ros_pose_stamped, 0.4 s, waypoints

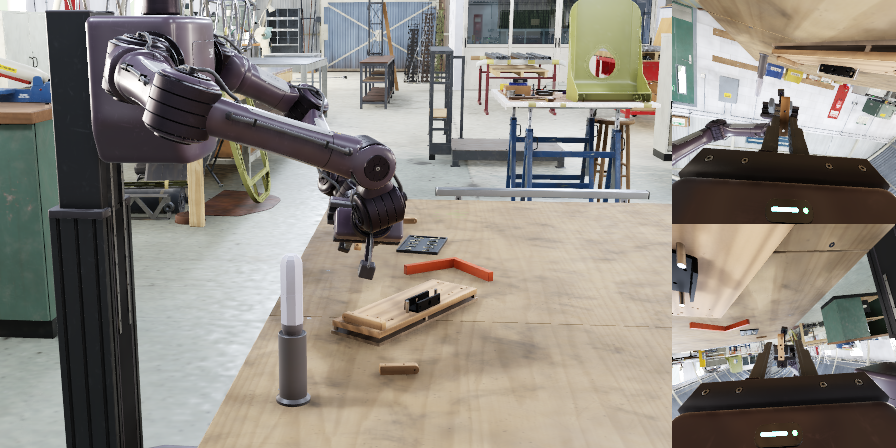R 451 -186 896, -20 85 -49, -98 -19 8, 30. L 442 -75 896, 14 -99 -7, 98 15 -14, 12. Base. Camera 560 -1653 1265, -10 97 -22, 99 10 0
right_pose: {position: {x: 0.4511, y: -0.1857, z: 0.8958}, orientation: {x: -0.650, y: 0.566, z: 0.412, w: 0.294}}
right_gripper: {position: 0.0296}
left_pose: {position: {x: 0.4415, y: -0.0754, z: 0.8957}, orientation: {x: 0.439, y: 0.587, z: -0.482, w: 0.481}}
left_gripper: {position: 0.0119}
base: {forward: 0.0000, left: 0.0000, turn_left: 0.000}

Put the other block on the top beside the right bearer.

right_pose: {position: {x: 0.4740, y: -0.2570, z: 0.8792}, orientation: {x: -0.817, y: 0.438, z: 0.251, w: 0.280}}
right_gripper: {position: 0.0346}
left_pose: {position: {x: 0.4724, y: -0.0784, z: 0.8853}, orientation: {x: 0.594, y: 0.529, z: -0.294, w: 0.530}}
left_gripper: {position: 0.0000}
